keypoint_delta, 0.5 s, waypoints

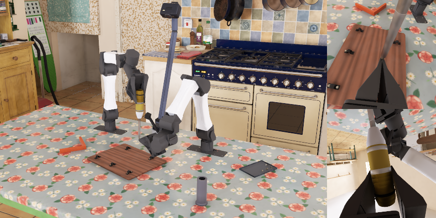R -111 538 1712, 34 47 -81, 91 6 42, 36. L -110 719 1696, -68 50 54, 65 7 76, 1. Camera 1600, 0 32 95, 100 1 0

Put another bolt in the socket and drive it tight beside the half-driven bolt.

R500500500509501504491499496 L500499500496498497502499504
